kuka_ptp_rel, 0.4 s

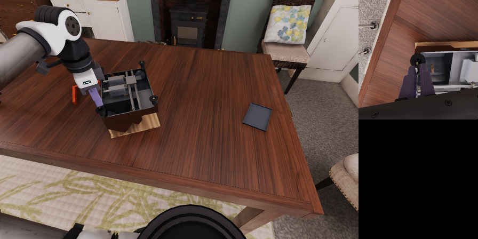R joints -98 109 79 99 70 96 -135, 590 344 187, 2 0 -100, 76 65 1, 8. Torso joints 512. Base. Head 11 48. Camera 247 15 541, 66 13 -74, 19 -98 0

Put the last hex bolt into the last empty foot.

PTP_REL {A1 -0.09, A2 -0.31, A3 0.37, A4 0.23, A5 0.35, A6 -0.36, A7 0.05}
GRIP(0.3)
